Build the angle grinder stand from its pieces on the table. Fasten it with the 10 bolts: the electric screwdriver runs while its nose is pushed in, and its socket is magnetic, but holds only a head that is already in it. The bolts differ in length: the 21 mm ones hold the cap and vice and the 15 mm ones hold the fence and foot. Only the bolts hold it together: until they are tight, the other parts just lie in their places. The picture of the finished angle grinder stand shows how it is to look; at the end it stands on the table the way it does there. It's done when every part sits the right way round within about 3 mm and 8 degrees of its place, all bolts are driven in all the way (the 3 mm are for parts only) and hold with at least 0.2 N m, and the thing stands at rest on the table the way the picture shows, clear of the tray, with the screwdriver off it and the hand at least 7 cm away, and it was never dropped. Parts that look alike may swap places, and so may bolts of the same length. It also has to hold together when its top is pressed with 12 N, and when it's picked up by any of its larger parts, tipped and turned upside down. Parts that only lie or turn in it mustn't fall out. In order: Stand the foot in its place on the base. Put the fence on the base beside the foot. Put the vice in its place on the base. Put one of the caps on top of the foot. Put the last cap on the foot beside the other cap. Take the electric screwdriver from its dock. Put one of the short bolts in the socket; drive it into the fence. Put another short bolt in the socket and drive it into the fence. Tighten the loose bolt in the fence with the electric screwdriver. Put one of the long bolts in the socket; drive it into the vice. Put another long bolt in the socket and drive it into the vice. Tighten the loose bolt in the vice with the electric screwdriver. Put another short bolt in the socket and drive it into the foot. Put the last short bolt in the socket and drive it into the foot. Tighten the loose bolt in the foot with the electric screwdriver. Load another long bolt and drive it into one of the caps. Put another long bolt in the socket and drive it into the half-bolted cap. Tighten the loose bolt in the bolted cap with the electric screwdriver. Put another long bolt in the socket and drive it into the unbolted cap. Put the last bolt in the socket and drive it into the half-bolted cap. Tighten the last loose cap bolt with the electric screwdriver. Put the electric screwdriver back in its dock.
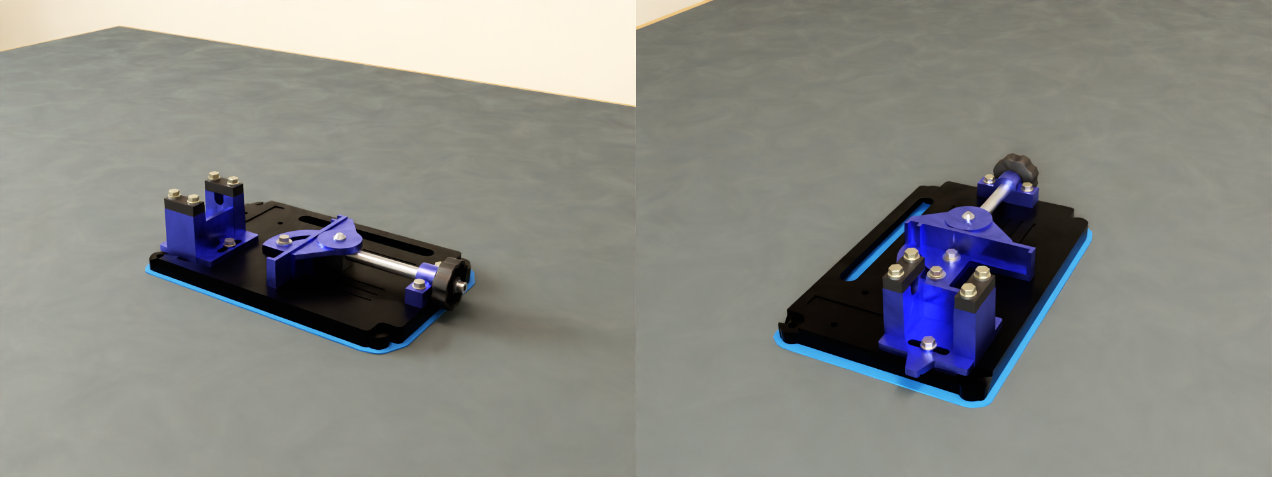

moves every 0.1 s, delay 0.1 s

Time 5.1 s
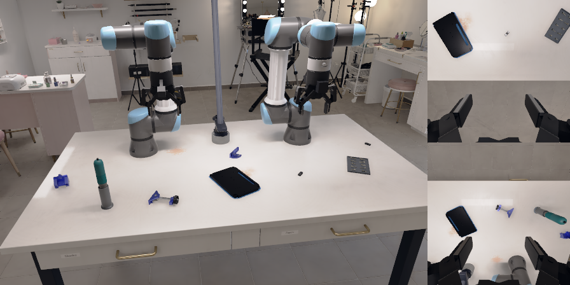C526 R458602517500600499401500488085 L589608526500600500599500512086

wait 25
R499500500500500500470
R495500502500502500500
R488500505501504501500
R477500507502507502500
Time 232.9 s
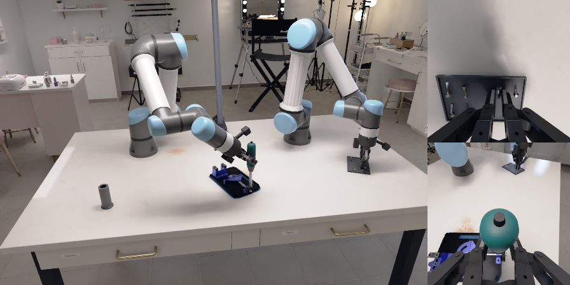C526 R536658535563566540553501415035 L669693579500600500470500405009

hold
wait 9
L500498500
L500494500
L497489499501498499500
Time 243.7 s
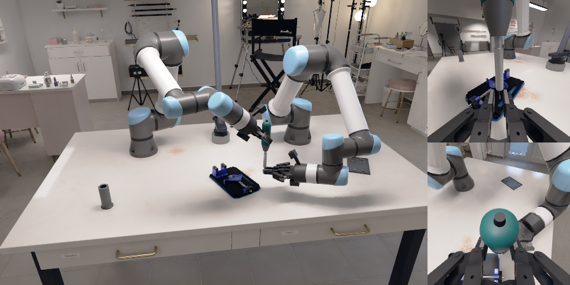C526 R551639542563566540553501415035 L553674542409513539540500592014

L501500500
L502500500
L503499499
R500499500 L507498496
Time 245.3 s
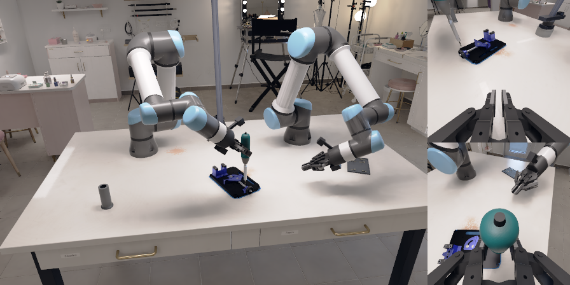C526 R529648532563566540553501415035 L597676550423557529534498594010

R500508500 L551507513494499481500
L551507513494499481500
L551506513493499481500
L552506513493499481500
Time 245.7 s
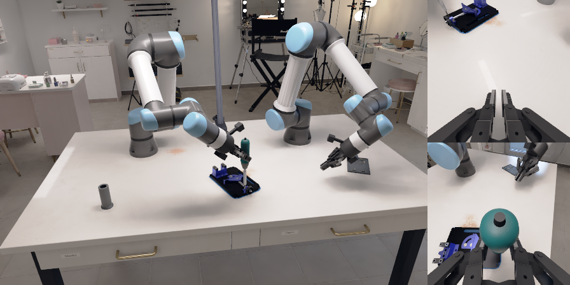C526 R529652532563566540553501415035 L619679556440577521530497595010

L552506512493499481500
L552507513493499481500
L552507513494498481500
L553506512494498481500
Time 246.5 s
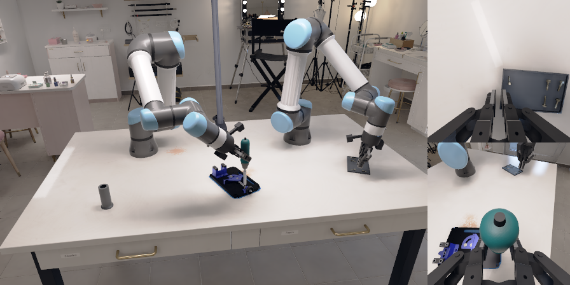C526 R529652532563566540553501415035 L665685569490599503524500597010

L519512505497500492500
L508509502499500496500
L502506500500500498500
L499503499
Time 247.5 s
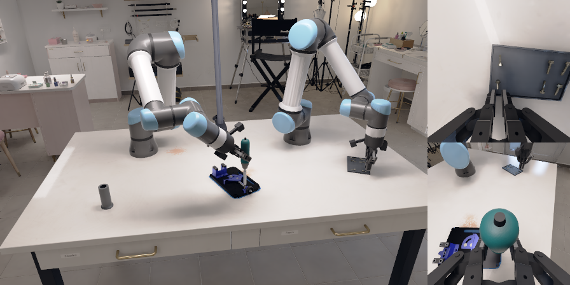C526 R529652532563566540553501415035 L672690571500600500523500597010

hold
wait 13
R500500500
hold
R500501500
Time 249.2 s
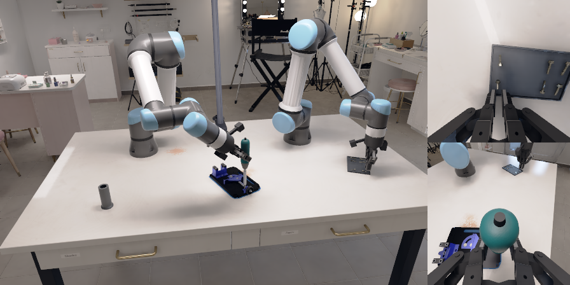C526 R529653532563566540553501415035 L672690571500600500523500597010

R499502499
R499502499
R500502499
R500502500
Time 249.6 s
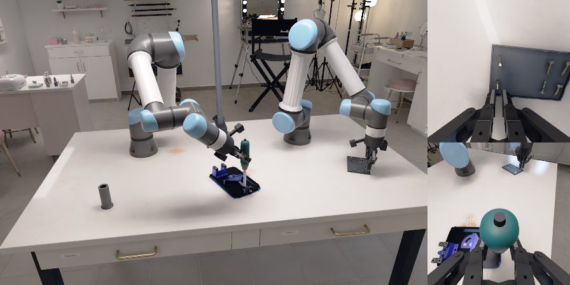C526 R529654531563566540553501415035 L672690571500600500523500597010

R500503500
R500502499
R500503499
R500502500
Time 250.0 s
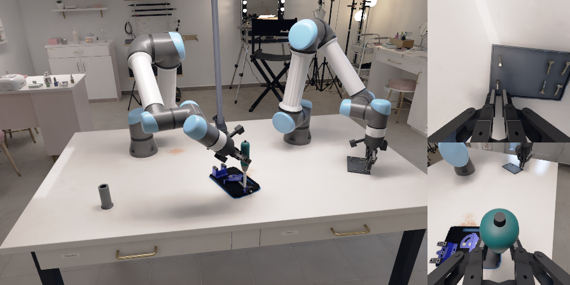C526 R529655531563566540553501415035 L672690571500600500523500597010

R500502500
R500502500
R499502500
R499501500
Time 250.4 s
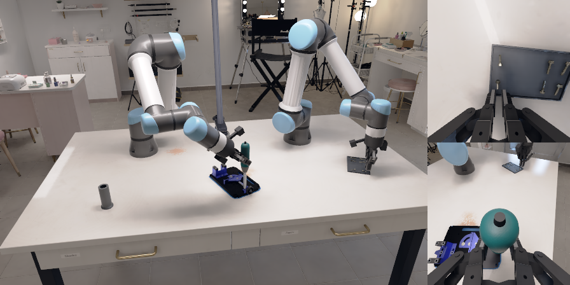C526 R529657531563566540553501415035 L672690571500600500523500597010

R500501500
R500502500
R500502500
R500499500
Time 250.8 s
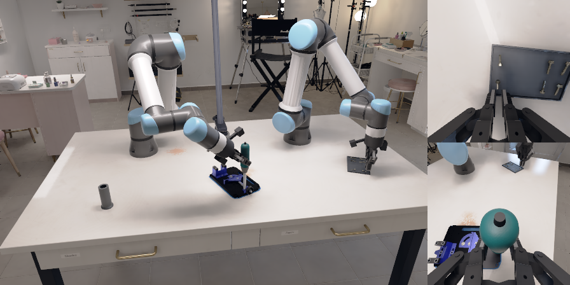C526 R529657531563566540553501415035 L672690571500600500523500597010

hold
hold
hold
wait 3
R500500500
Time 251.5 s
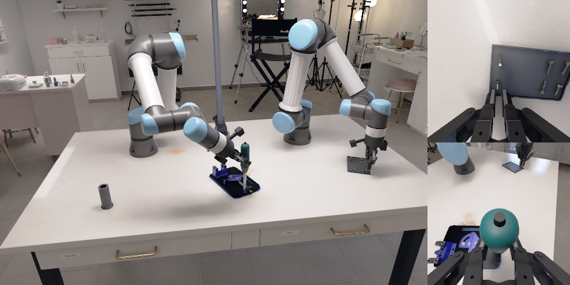C526 R529657531563567540553501415035 L672690571500600500523500597010

R500502500
R500503500
R500504500
R500504500
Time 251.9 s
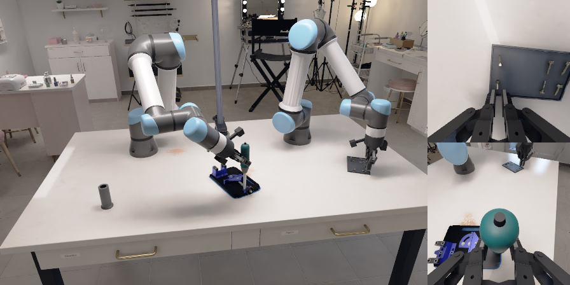C526 R529657531563566540553501415035 L672690571500600500523500597010

hold
hold
R500504500
hold
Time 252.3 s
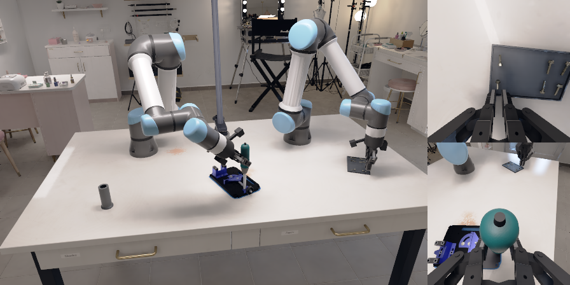C526 R529658531563566540553501415035 L672690571500600500523500597010

R500504501
hold
R500504500
R500504500
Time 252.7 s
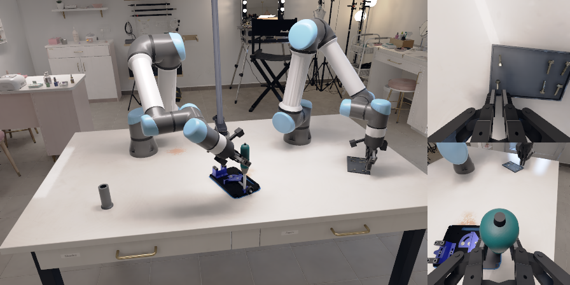C526 R529658531563566540553501415035 L672690571500600500523500597010

hold
R500504500
hold
R500504500
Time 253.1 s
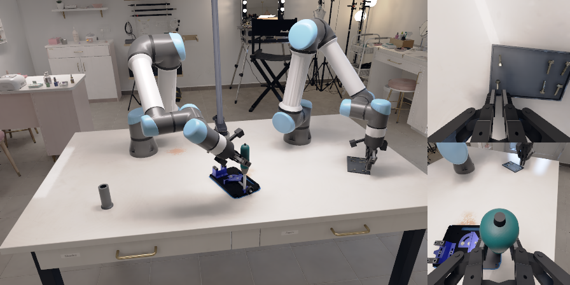C526 R529658531563566540553501415035 L672690571500600500523500597010

hold
R500504500
hold
R500504500
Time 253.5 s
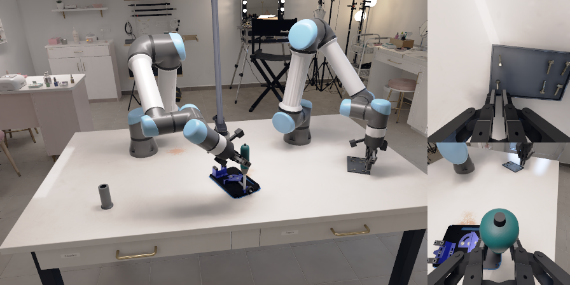C526 R529658531563566540553501415035 L672690571500600500523500597010

hold
R500505500
hold
hold
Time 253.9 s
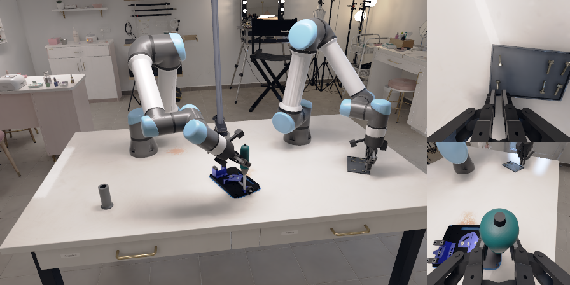C526 R529659531563566540553501415035 L672690571500600500523500597010

hold
hold
R500504501
hold
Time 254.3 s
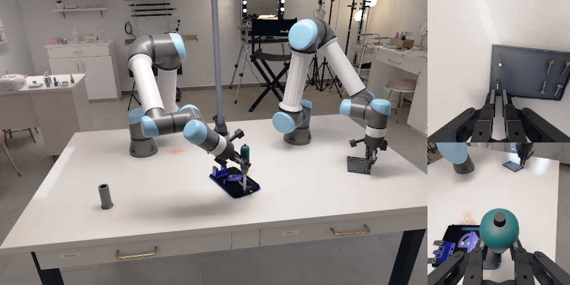C526 R529659531563566540553501415035 L672690571500600500523500597010

R500504500
hold
R500504500
R500504500
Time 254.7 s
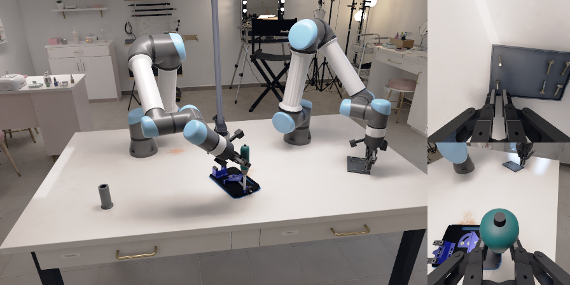C526 R529659531563566540553501415035 L672690571500600500523500597010

hold
R500504500
hold
hold
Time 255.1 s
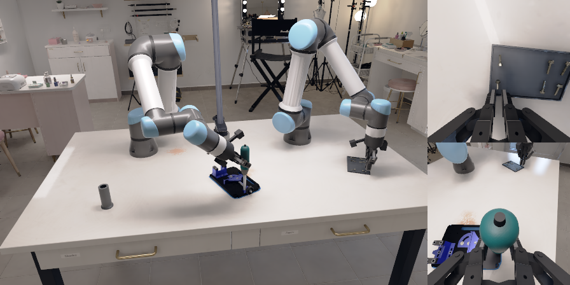C526 R529659531563566541553501415035 L672690571500600500523500597010

R500504500
hold
hold
hold
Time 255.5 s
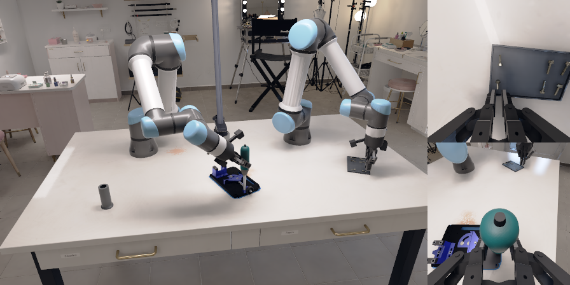C526 R529660531563566540553501415035 L672690571500600500523500597010

hold
R500500500
R500495500
R501488501
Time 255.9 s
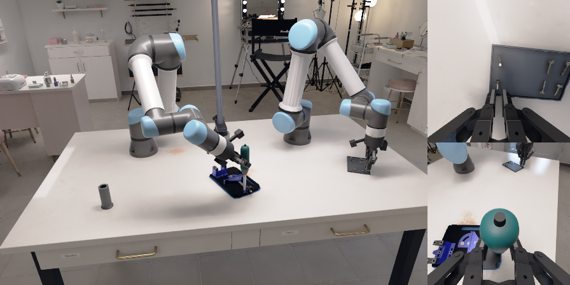C526 R529658531563566540553501415035 L672690571500600500523500597010

R502480501
R507479504
R515486508
R516498509
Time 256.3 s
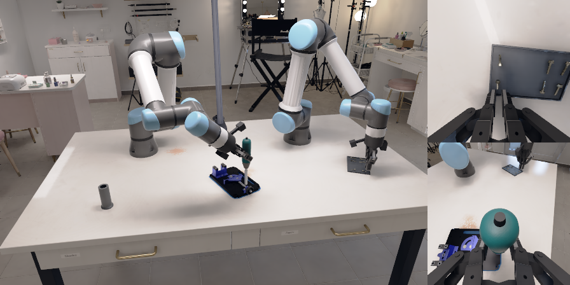C526 R533651534563567540553501415035 L672690571500600500523500597010

R511507507
R506511504
R502509501
R500504499
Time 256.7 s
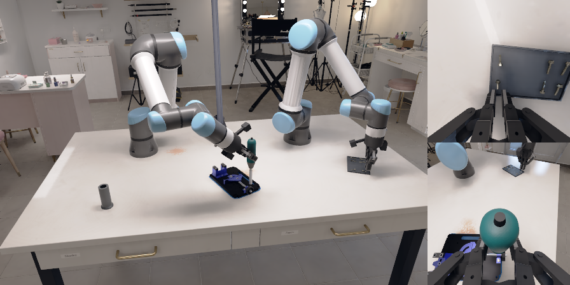C526 R536655536563566540553501415035 L672690571500600500523500597010

hold
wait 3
R500500500
hold
hold
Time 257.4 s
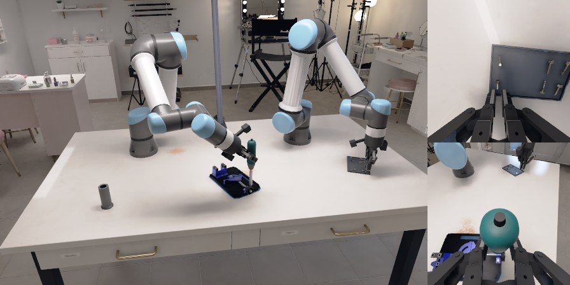C526 R536656535563566540553501415035 L672690571500600500523500597010

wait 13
R499501500
R499503500
R500505500
R500505500
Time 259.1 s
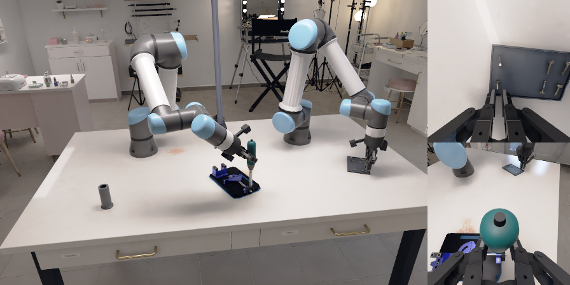C526 R536657535563566540553501415035 L672690571500600500523500597010

R500504500
R500504500
R500503500
R500504500
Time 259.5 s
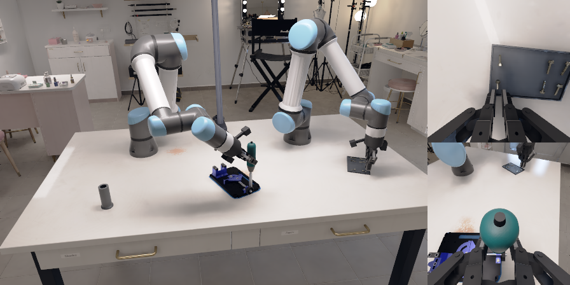C526 R536658535563567540553501415035 L672690571500600500523500597010

hold
R500503500
R500504500
hold
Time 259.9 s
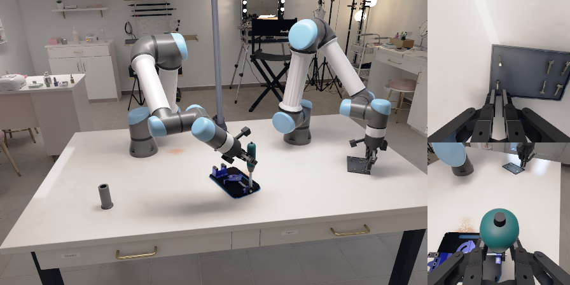C526 R536659535563566540553501415035 L672690571500600500523500597010

hold
hold
R500504500
hold
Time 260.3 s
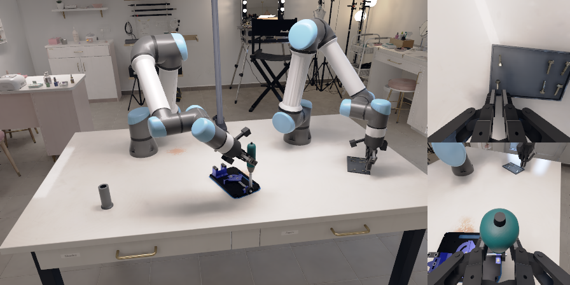C526 R536659535563566540553501415035 L672690571500600500523500597010

hold
R500503500
hold
R500504500
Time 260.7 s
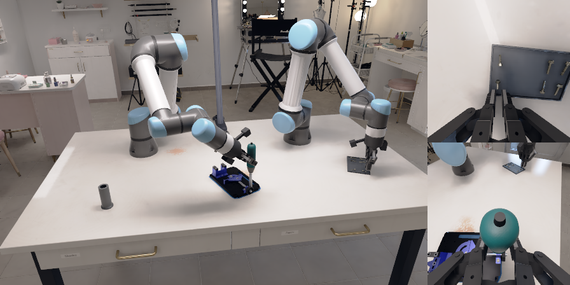C526 R536659535563566541553501415035 L672690571500600500523500597010

hold
hold
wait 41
L500500500500500500503
L499501500498500500503
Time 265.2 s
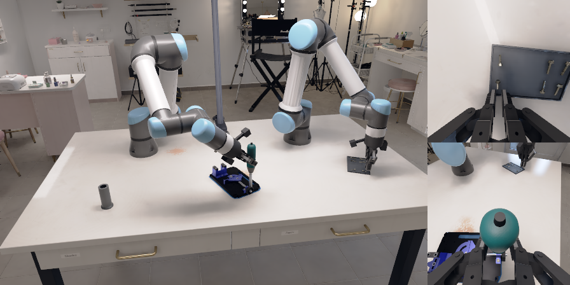C526 R536660535563566540553501415035 L672690571500600500523500597012

L498502501496499501496
L497503501495499502500
L496503501494499502500
L497504501495499501500
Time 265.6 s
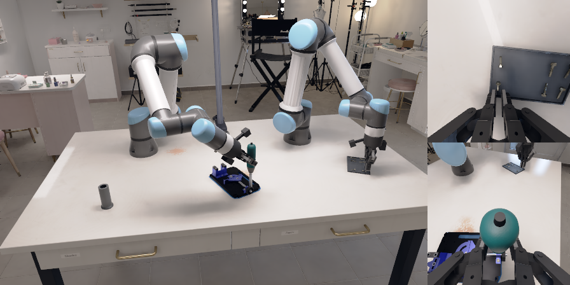C526 R536660535563566540553501415035 L671691571499600495522505597009

L499504501497500501500
L499504500
L500504500499500500500
L500505500
